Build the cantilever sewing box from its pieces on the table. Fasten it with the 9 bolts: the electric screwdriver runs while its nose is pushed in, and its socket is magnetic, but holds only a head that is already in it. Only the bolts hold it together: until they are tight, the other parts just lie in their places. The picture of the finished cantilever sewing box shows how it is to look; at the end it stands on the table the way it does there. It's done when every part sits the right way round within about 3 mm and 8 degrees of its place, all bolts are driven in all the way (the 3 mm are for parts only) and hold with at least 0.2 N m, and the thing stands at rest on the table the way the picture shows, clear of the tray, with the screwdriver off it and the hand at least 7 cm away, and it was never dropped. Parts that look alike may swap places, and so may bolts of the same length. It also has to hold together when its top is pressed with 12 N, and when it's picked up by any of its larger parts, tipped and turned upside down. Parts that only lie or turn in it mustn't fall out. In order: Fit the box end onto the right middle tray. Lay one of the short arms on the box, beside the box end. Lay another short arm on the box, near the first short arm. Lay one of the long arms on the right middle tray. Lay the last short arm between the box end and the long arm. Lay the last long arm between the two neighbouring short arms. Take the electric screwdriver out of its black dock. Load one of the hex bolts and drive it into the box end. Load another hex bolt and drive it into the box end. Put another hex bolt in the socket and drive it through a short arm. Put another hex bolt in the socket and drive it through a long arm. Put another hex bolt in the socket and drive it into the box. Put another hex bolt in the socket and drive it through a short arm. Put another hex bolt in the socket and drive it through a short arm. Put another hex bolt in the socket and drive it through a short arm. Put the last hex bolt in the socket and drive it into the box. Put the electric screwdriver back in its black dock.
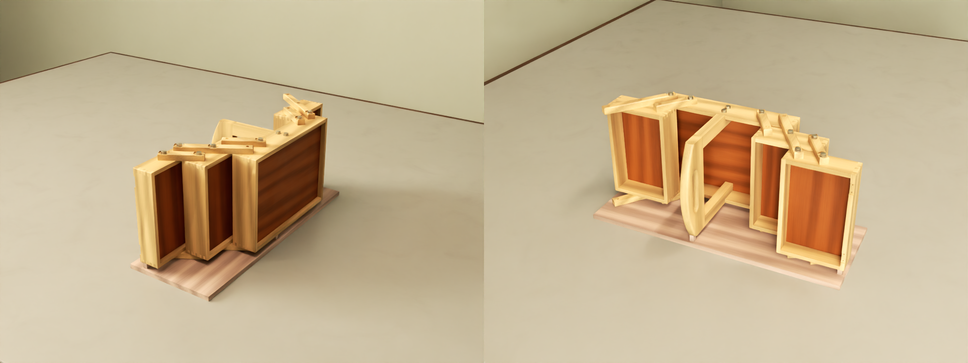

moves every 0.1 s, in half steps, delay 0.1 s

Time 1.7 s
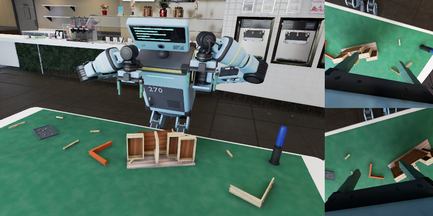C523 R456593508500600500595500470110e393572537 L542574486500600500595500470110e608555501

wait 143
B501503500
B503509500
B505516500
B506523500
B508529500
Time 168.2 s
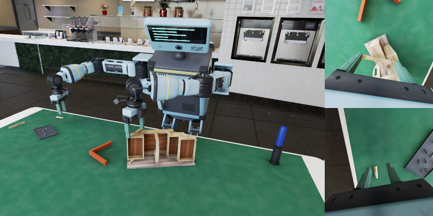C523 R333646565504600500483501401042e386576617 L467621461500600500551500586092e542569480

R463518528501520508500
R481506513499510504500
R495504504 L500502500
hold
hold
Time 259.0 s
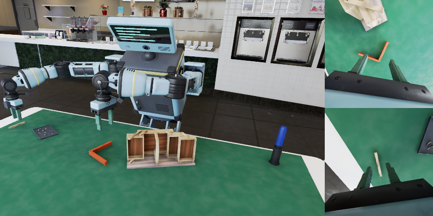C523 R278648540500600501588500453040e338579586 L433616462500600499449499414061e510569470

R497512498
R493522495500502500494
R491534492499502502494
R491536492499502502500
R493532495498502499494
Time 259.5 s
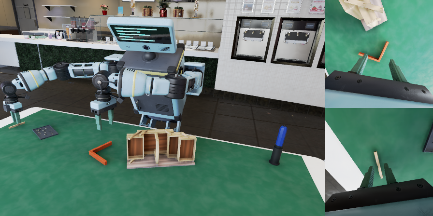C523 R276655538500600500587501451029e339582581 L433616462500600499449499414061e510569470

R496524499
R498516499
R500508500
hold
hold
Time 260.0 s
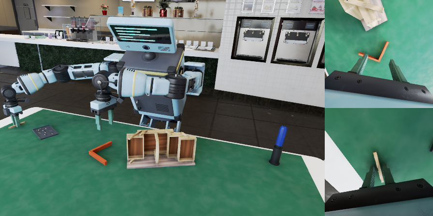C523 R276659538500600500587500450023e339584579 L433616462500600499449499414061e510569470

R500500500502500501494
hold
R500500500500500500500
R500500500498500499494
hold
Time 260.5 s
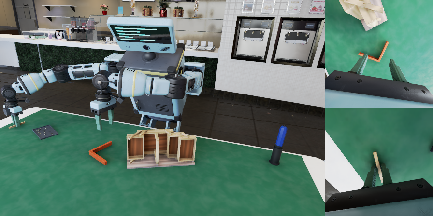C523 R276659538500600500587500451011e339584579 L433616462500600499449499414061e510569470

R500500500500500500497
hold
R500500500500500500497
hold
hold
R500500500500500500504
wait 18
R500492500
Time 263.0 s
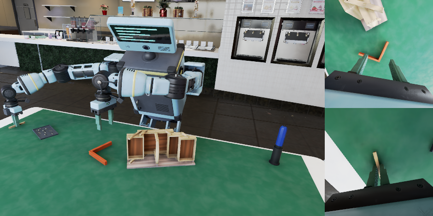C523 R276659538500600500587500451008e339584579 L433616462500600499449499414061e510569470

R500476500
R502452501
R503426500500498500500
R517420493498488499500
R544438482496472495500
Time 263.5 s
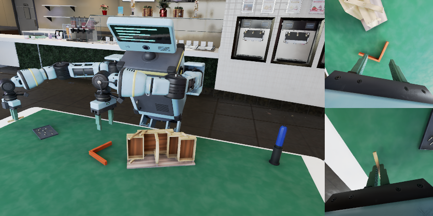C523 R277645538500600499589500454008e338579585 L433616462500600500449499414061e510569470

R568458472495456494500 L499500502502494501505
R586470465491446492500 L495498504505482503500
R592476462489440492500 L493496507509466508500
R595480461489438492500 L488496511514446512500
R596480460487438494500 L485494514516434511504
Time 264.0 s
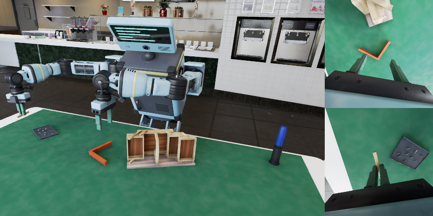C523 R299636529508599493600493502008e339577596 L432615464493600505473503404066e511570470

R596480460486438492500 L484492516519432511500
R595480461485438494500 L484492516522434510504e515508493
R596478460483438496500 L484494513525436510500
R595478461482440497500 L484492513527436507503
R597478463481440496500 L484492513528436505500
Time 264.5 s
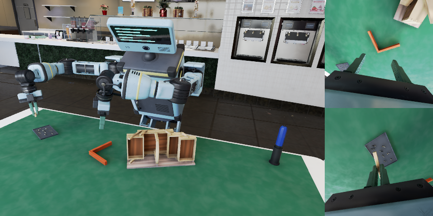C523 R328629517518597485578495562008e340578600 L427613468477596518538526411077e515573468

R597480463480442498500 L484492516529436503504
R595478461478442500500 L484492516532438503500e516508494
R595478461478442500500e497488483 L485492514534438500504
R595476461477442501500 L486492512537440499500
R593476460476442503500 L485490514537442499503
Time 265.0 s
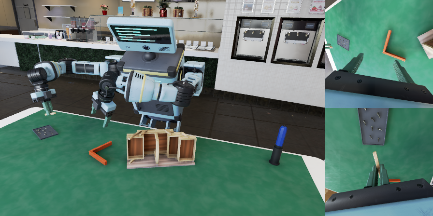C523 R351623508527594479539510592008e339576597 L423611472463589528575546452085e518575467

R592480462475442504500e497492473 L487496515539442496500
R593478460473444503500 L485490514542442495504e511520495
R590480462473446503500e497488466 L485492514543446494500
R590480462472448505500 L485492514545448492503e508522496
R588474461471450507500e500478461 L484484513545448492500
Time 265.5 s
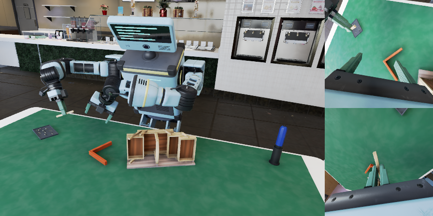C523 R376617497535589472488534593008e339574588 L419608476450578538586548515095e521579466

R589482467473448508500 L487498515550450488504e509524497
R588474461468450507500e503476453 L484482513550452488500
R589486467470452508500 L488498514554454486504e508524496
R586474465467452509500e507480449 L484484513551456489500
R575486472473458508500 L489502512546462486500e508524496
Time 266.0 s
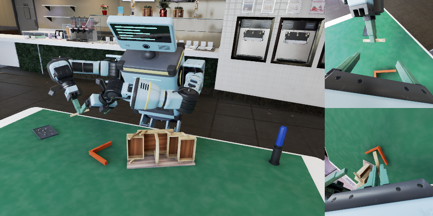C523 R400613488543584467446553565008e339571574 L415607480439564547571517568103e524584466

R555482477478470507500e508484464 L490488508533474491500
R532498488491482503500 L495506507522484493500e504516498
R513492492494492501500e504488491
R502506501
hold
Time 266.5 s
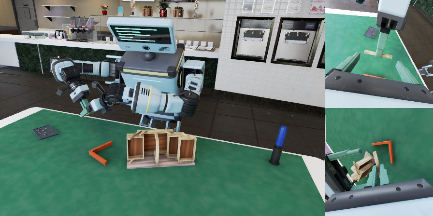C523 R409610484546581465435558549008e341569568 L413604481435559549561502579103e524585466

hold
hold
hold
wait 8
L496502502
L491506506
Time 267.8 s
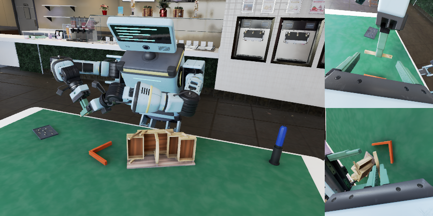C523 R408610485546582465435558550008e341569568 L413605482435559549561502579103e524585466

L486512510501498498500
L481516513
L481516513
L482514512
L487510508
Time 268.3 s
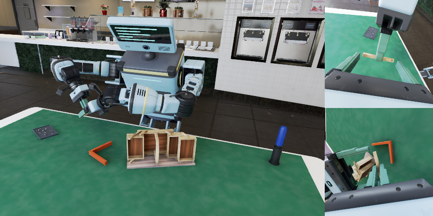C523 R408610485546582465435558550008e341569568 L409609484436559549561501580103e520587467

L493506507
L496504502
hold
L500500500
L500500500500500500460
L500500500500500500460
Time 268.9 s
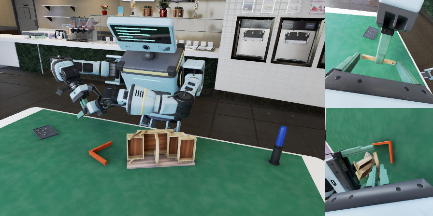C523 R408610485546582465435558550008e341569568 L408610485435559549561501580103e519588467

L500500500500500500460
L500500500500500500490
L500500500500500500490
L500500500500500500490
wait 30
R500500500500500500516
hold
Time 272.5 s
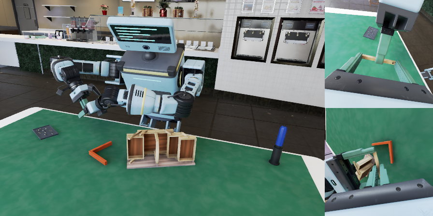C523 R408610485546582465435558550023e341569568 L408610485435559549561501580092e519588467

hold
hold
R499496502
R492482509
R479470517500500500504
R458468525502500504500
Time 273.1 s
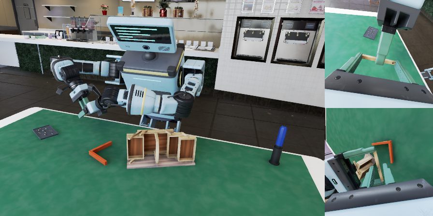C523 R407608486546582465435558550024e340568571 L408610485435559549561501580092e519588467

R441476532505502506511 L506500499497502500500
R426504536510502510500 L522500496490506500500
R416530537514504515512 L545502492480514501500
R413542537516504516500 L574504488467524502500
R410542538516504516511 L595506483460532501500
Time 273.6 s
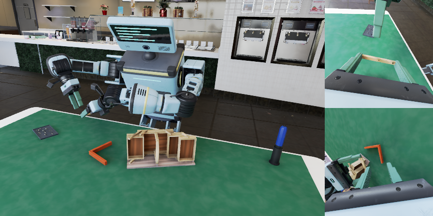C523 R389608495537588471432547556051e339571583 L414610484439564547566510574092e526586466

R409542539516504516500 L603506482456536501500e575474487
R409544539515504517511e500508534 L605506483457538499500
R411544540515504517500 L605506483458540497500
R410542538515504517511 L605504483459540496500
R409544539516504516500 L606510484460542494500
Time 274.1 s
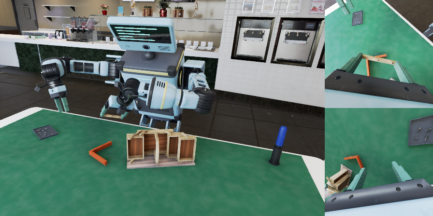C523 R362621507521596484428527564084e339574592 L445612479454582535587535534092e547579464

R411540540513506516511 L605506483463544494500
R412540539513506516500 L606506484466546493500
R412540536515504517511 L606506484467548492500
R412540536515504517500 L606504481468548490500e566482514
R418536533513504516503e500508507 L606504481469548488500
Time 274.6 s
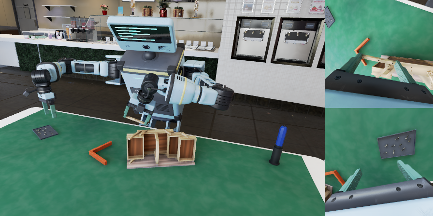C523 R340631516508600495428509569106e339578597 L471613475470592523593534488092e565576467

R440526527508504513500 L607504482471550485500
R464512514504502508500 L607500479473550486500
R485512507 L607508479477550484500
L603502479478550482500
L595504483481546482500
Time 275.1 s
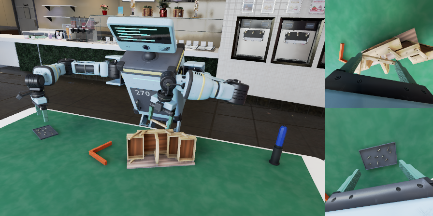C523 R328636521501600501429500571109e339577597 L500614469489599508580514441092e583573474

L580512487484540484500
L552526492490526490500
L523536494496512495500
L507532497
L501520498
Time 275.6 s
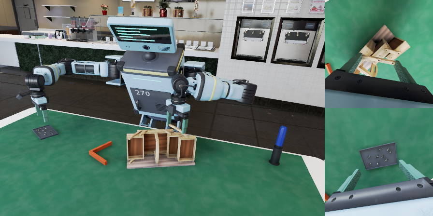C523 R328636521500600500429500571109e339577597 L514620467499600500563501422092e590576479

L502510501
hold
hold
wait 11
L500500500498500499500
L500506497
